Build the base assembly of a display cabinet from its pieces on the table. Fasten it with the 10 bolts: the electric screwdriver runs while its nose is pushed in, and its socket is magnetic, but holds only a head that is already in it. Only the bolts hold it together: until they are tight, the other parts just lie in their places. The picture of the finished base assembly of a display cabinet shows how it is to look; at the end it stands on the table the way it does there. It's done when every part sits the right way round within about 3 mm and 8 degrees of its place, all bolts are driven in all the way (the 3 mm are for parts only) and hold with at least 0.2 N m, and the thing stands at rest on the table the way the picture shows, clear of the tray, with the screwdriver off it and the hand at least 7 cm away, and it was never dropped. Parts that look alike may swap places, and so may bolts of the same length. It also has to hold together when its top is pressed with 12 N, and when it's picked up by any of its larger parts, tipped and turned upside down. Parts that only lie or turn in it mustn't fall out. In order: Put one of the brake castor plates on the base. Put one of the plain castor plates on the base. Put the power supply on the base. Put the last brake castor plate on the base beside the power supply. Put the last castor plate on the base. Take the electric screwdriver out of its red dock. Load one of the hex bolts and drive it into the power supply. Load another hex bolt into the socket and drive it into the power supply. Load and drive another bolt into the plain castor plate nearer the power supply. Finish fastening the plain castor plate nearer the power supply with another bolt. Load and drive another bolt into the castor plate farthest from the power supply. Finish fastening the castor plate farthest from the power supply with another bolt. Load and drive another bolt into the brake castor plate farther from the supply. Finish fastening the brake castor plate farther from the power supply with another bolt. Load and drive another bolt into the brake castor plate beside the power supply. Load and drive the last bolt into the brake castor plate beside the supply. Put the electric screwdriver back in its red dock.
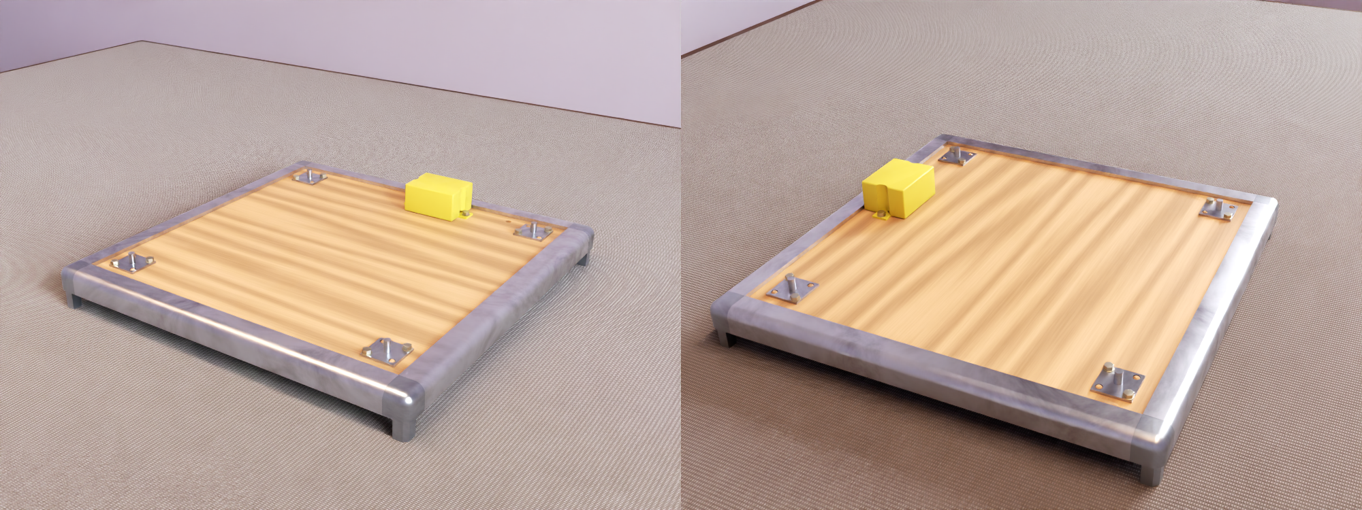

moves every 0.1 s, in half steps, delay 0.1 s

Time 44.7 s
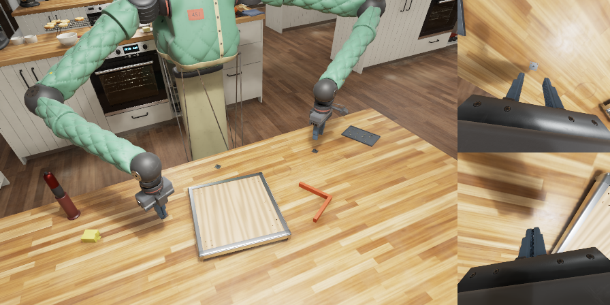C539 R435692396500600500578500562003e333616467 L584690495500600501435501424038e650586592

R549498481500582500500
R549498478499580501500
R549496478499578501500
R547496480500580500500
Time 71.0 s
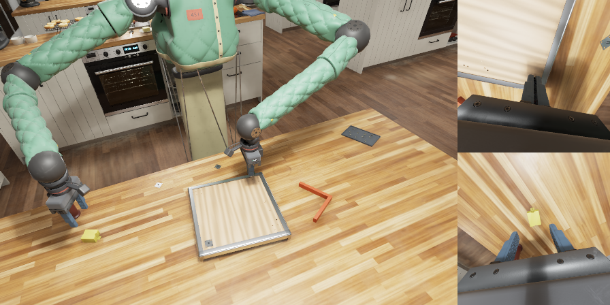C539 R368681389500600500497500400063e299601494 L509693444501600499476501597003e606591513

L520538509
L513534505500498500500e489520497
L506520503
hold
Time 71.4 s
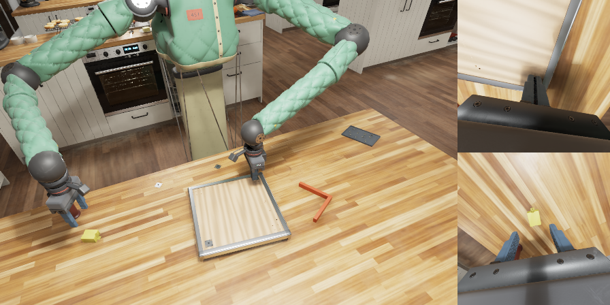C539 R369680389500600500497500400063e299602494 L513701445501600500474501597003e606594514

hold
R500496503
hold
hold
hold
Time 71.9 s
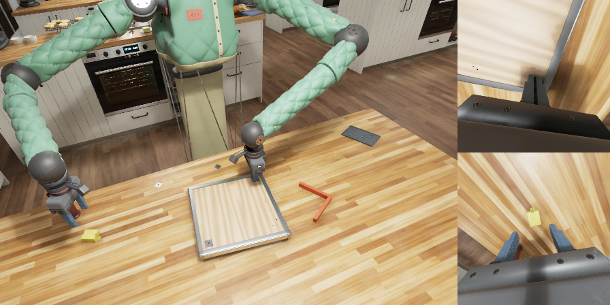C539 R368681389500600500497500400063e299602494 L513702445501600500474501597003e606594514

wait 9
L500500503
L500502503
L500502503
L500502503
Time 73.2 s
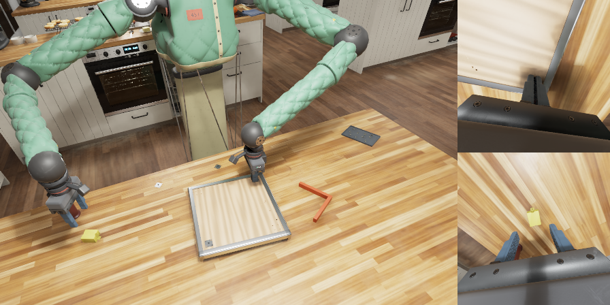C539 R368681389500600500497500400063e299602494 L513702445501600500474501597003e606595514

hold
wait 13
L500498503500500500515
L500498503500500500506
hold
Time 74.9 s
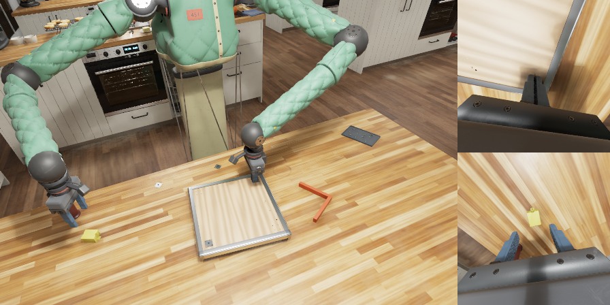C539 R368681389500600500497500400063e299602494 L512702445501600500474501597017e605595514

hold
hold
hold
hold
hold
